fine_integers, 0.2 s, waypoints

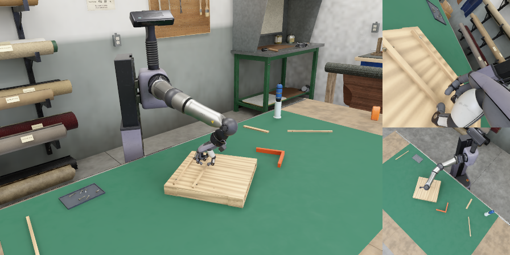R 209 -623 55, 0 0 -100, -87 49 0, 10, tips 14 24 91, 14 56 92, 5 36 62, -8 34 56. Base. Camera 10 -1696 654, 13 92 -37, 99 -16 -4
20943,-62314,5523,-15808,27127,-18,965,1439,2358,9073,1441,5550,9156,523,3616,6220,-814,3355,5560,0,0,0

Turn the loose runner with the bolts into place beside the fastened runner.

20787,-62181,4056,-15422,27338,1,977,1441,2344,9078,1423,5557,9158,518,3632,6205,-812,3355,5570,-11,-17,-1
